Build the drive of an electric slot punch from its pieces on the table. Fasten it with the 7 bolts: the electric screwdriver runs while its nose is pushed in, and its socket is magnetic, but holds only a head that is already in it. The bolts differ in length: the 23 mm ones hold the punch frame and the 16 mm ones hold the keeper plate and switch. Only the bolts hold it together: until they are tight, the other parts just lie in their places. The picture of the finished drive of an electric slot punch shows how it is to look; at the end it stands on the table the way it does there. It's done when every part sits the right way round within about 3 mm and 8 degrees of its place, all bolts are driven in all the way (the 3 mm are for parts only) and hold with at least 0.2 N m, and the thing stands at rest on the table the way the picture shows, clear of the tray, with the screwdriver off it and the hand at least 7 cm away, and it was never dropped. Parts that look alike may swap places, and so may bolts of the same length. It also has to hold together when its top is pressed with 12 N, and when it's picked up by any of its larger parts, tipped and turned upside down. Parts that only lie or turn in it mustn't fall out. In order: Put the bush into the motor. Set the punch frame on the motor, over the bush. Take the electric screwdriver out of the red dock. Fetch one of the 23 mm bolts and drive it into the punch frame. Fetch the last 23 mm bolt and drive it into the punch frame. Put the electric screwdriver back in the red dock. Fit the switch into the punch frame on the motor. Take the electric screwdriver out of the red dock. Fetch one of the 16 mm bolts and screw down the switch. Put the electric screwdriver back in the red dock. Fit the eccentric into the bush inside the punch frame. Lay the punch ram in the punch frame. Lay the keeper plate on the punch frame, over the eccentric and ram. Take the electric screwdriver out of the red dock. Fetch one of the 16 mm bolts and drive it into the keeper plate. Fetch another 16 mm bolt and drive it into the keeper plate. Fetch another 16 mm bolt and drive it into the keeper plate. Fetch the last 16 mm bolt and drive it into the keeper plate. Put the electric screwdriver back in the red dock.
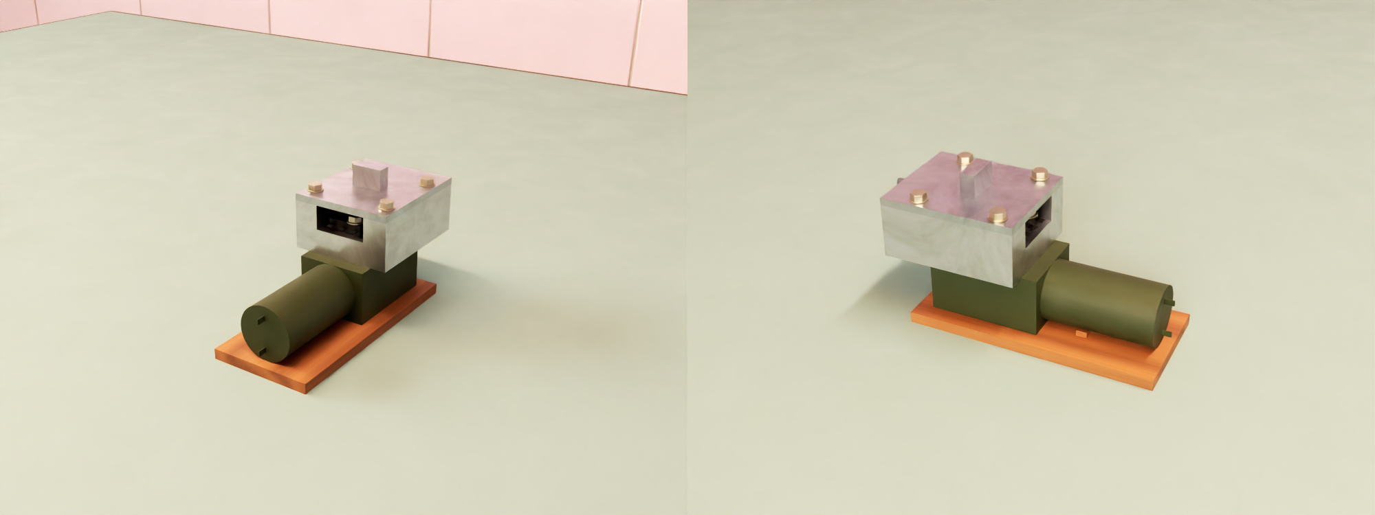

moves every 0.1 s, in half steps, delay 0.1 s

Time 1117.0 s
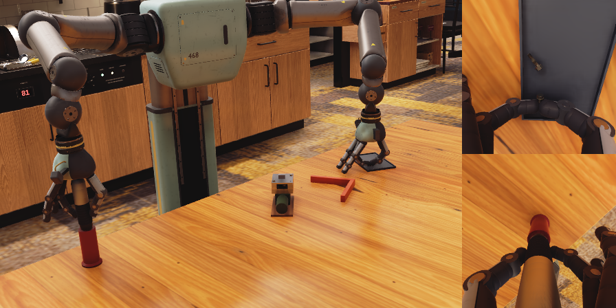C520 R405635552503600502401503511026t500477644i523578645m500520646r477577645e376541617 L597667682500600500599500517000t500509629i523408638m500493630r477408638e605555744

L499488503
L500494500
hold
hold
hold
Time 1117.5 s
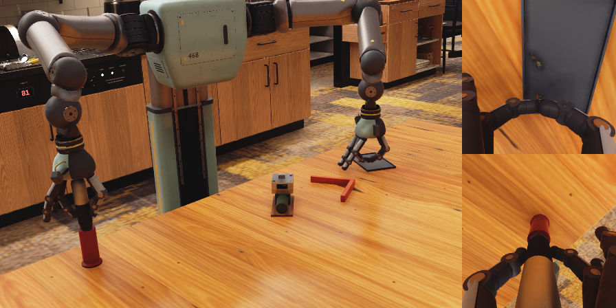C520 R405635552503600502401503511026t500477644i523578645m500520646r477577645e376541617 L597664682500600500599500517000t500509629i523412641m500493630r477408638e605554745

L499498503
hold
hold
hold
hold
Lm500505497
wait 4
Lt500498499
hold
hold
hold
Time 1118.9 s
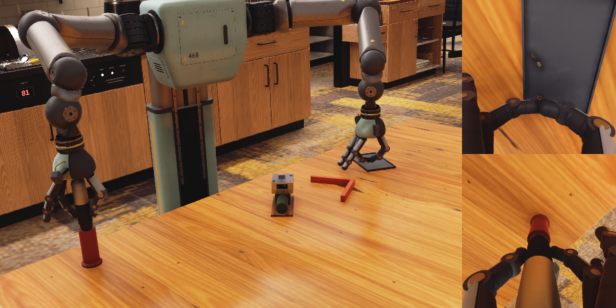C520 R405635552503600502401503511026t500477644i523578645m500520646r477577645e376541617 L597664682500600500599500517000t500509629i523412641m500493630r477408638e605554745

Rt500528486
hold
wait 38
Lt500498499
hold
hold
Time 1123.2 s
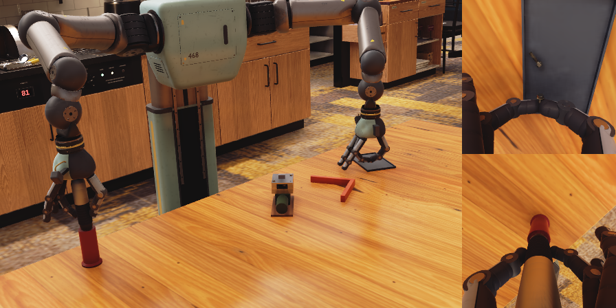C520 R405635552503600502401503511025t500477644i523578645m500520646r477577645e376541617 L597664682500600500599500517000t500509629i523411640m500493630r477408638e605554745

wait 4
Lm500505496
hold
hold
Lm500505497
Lt500497498m500502500
